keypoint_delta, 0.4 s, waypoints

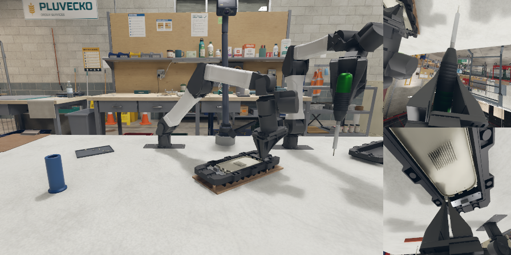R 244 257 679, 24 97 9, -33 -1 94, 6. L 434 58 602, -58 57 -59, 71 0 -70, 35. Camera 312, 0 22 98, 100 0 0

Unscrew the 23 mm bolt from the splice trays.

R508500488490500535478500513 L500500500493501507507500493
